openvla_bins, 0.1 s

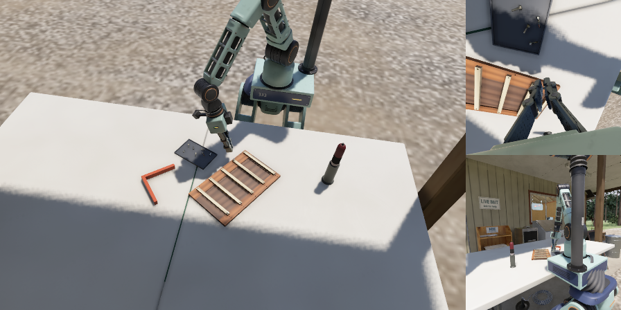R -16 -33 1324, 26 65 72, 7 -75 65, 7. Base. Camera 1035, 5 -66 -75

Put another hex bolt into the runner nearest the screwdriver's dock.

137 126 131 126 147 117 12 128 128 128
